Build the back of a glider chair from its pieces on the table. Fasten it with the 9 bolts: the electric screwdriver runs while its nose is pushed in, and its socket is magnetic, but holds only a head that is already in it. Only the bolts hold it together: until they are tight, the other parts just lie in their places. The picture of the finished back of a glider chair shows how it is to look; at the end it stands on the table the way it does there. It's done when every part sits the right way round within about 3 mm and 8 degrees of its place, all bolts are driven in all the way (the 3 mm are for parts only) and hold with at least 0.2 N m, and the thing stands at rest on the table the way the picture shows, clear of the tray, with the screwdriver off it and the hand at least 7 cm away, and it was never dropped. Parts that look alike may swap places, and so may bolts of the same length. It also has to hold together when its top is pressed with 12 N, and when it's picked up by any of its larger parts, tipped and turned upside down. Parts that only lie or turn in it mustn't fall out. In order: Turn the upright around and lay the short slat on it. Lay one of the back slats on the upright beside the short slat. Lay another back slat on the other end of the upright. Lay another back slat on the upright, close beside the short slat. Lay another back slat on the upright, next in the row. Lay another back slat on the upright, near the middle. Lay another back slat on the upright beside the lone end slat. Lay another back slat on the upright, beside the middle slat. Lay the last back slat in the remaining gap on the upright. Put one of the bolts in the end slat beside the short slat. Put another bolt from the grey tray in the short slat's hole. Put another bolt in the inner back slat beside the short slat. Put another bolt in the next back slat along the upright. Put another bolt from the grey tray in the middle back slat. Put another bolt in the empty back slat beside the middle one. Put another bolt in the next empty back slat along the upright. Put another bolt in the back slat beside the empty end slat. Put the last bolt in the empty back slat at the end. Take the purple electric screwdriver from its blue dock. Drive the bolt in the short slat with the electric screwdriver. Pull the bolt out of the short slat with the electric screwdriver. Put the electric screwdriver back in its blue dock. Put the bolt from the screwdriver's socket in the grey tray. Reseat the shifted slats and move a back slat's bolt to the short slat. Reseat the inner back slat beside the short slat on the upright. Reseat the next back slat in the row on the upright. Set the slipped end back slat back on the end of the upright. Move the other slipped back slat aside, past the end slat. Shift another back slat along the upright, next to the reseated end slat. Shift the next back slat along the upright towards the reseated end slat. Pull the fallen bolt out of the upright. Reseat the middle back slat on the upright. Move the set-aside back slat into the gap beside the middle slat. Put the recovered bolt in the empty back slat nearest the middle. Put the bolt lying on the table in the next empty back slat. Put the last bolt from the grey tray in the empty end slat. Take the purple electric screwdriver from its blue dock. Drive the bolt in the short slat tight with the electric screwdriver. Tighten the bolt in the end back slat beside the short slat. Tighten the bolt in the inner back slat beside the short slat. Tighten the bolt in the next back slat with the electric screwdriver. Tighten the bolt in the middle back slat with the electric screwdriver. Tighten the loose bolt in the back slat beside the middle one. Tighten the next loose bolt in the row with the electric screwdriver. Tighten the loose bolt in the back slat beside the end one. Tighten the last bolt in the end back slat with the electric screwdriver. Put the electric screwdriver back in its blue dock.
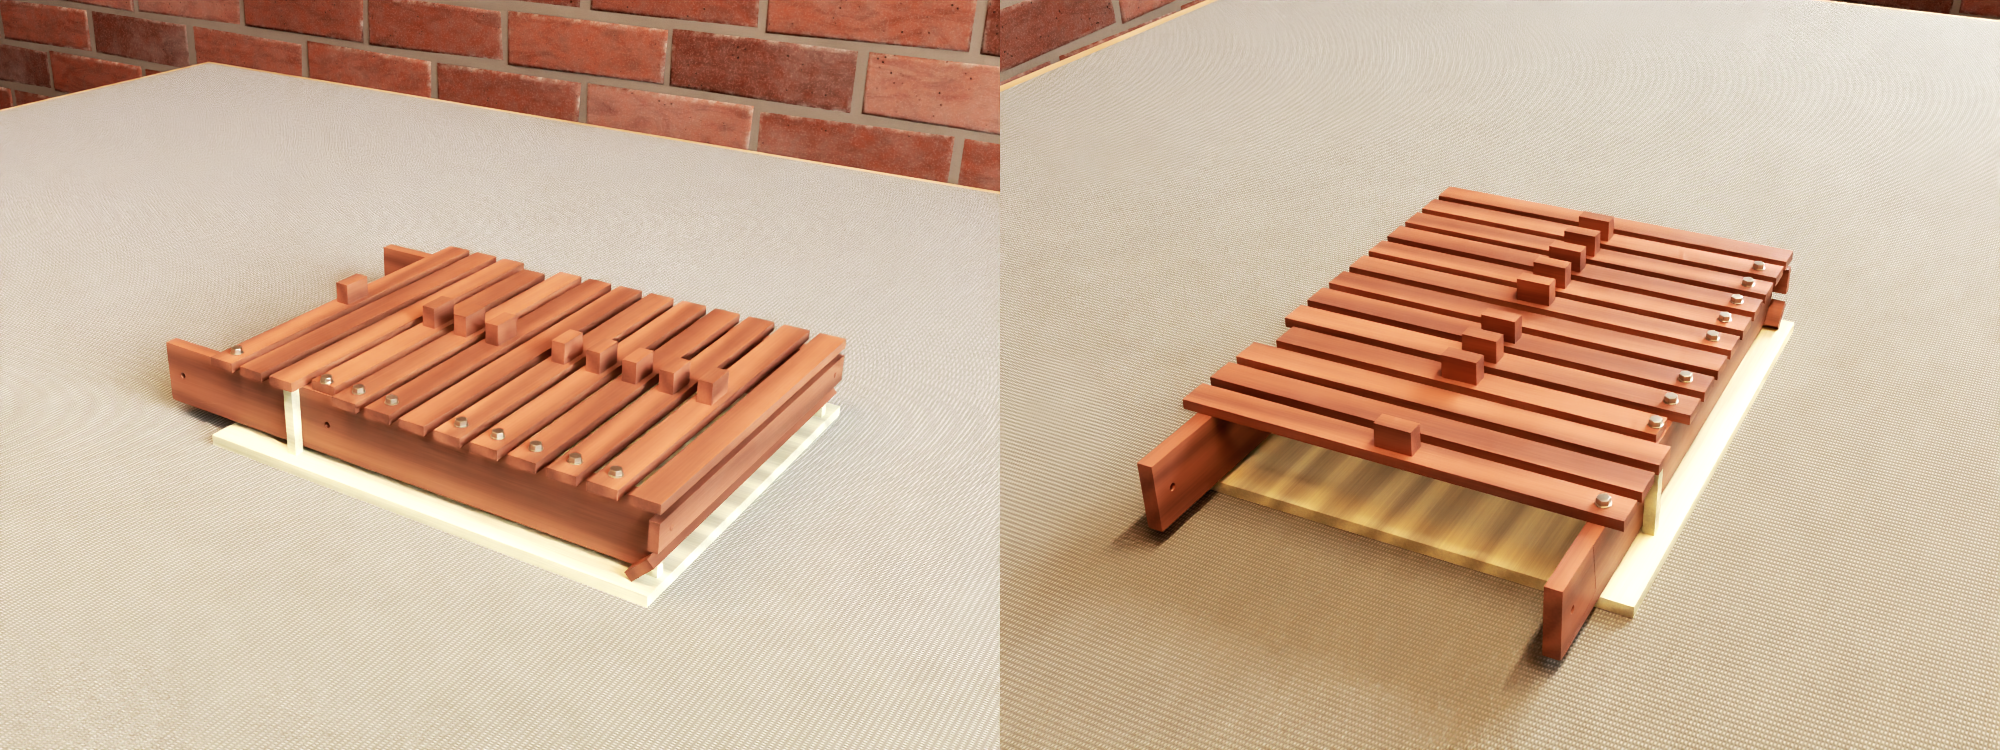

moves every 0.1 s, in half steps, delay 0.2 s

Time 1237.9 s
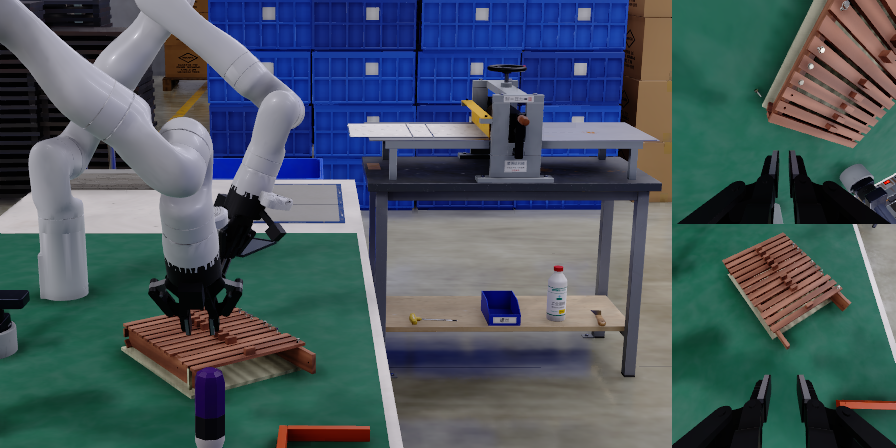C514 R450626604498586552600501502028e390512542 L446638715465594494462480410011e418512741

L538530497516446468500
L533542491509446466500
L521554493505458475500
L507558493502476486500
L501550496501490494500
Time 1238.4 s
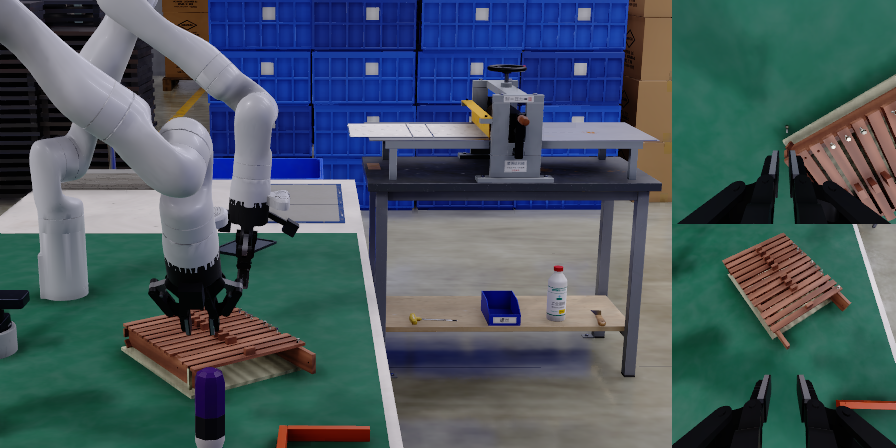C514 R450626604498586552600501502028e390512542 L456644715493600501509502400011e406511723

L497532492
L500516498500500498500
L498510500
hold
hold
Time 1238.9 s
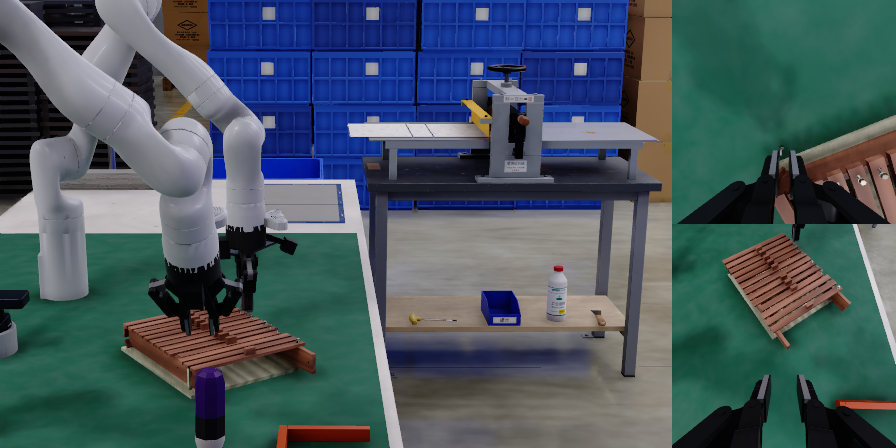C514 R450626604498586552600501502028e390512542 L457654713499600502520502402011e408514718

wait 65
L500502500
L500508502500504500500
L501518504500506500500
L501522504500506500500
L500522502
